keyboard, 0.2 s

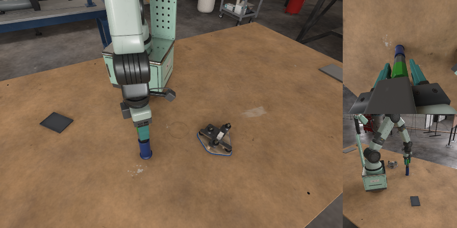R -81 442 332, 0 100 0, -34 0 94, 52. Camera 605, 2 75 67, 100 -3 0

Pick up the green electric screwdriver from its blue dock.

> f11
